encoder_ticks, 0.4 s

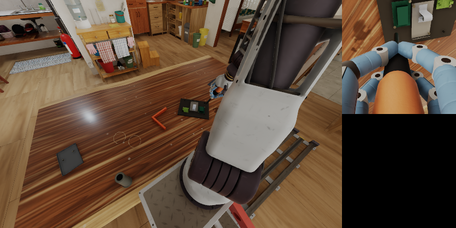R joints 60 21 128 42 23 -138, 571 -372 935, 33 -5 -94, 73 65 22, 0, tips 20 -7 145, 18 5 145, -18 4 145, -18 -9 146. Torso joints 417. Base. Head -34 50. Camera 273 147 1383, 53 -36 -77, -56 -83 0
2730,2292,3507,2529,2310,477,0,20,-7,145,18,5,145,-18,4,145,-18,-9,146,417,0,0,2048,1660,2617

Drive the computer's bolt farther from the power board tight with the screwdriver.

2729,2302,3514,2558,2292,428,0,19,2,141,18,-10,138,-18,-9,138,-18,7,138,417,0,0,2048,1661,2617
